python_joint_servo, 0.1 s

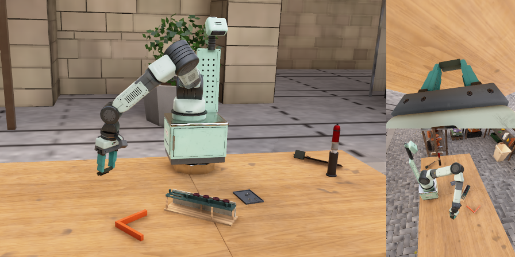R joints 12 61 -54 114 65 40 31, 241 -400 112, -12 -11 -99, 70 -71 0, 48. Camera 1820 -398 693, -94 20 -26, 20 98 3
arm.servo_j([0.208, 1.062, -0.944, 1.989, 1.128, 0.702, 0.540])
arm.gripper.move(0.048)

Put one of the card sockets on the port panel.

arm.servo_j([0.232, 0.995, -0.881, 1.991, 1.122, 0.720, 0.393])
arm.gripper.move(0.038)
